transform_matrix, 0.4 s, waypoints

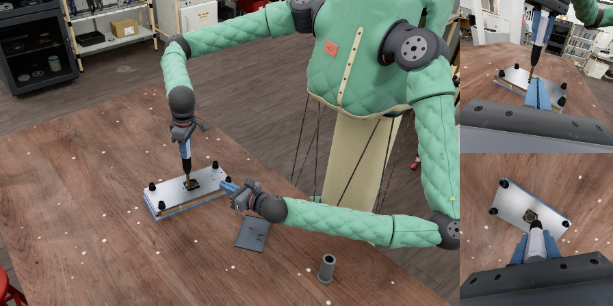R 728 -148 222, 1 0 -100, 81 59 0, 29. L 685 12 155, 21 -97 -13, -98 -21 0, 2. Base. Camera 1261 791 1061, -48 -62 -62, -79 61 0
right matrix: -0.589 0.808 0.005 0.728 0.808 0.589 -0.004 -0.148 -0.007 0.002 -1.000 0.222; gripper: 0.029
left matrix: 0.025 -0.978 0.206 0.685 -0.124 -0.208 -0.970 0.012 0.992 -0.002 -0.126 0.155; gripper: 0.002
base: 0.000 0.000 0.000

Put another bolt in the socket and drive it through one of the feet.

right matrix: -0.589 0.808 0.005 0.729 0.808 0.589 0.000 -0.147 -0.003 0.004 -1.000 0.217; gripper: 0.019
left matrix: 0.024 -0.978 0.207 0.684 -0.124 -0.208 -0.970 0.012 0.992 -0.002 -0.126 0.155; gripper: 0.000
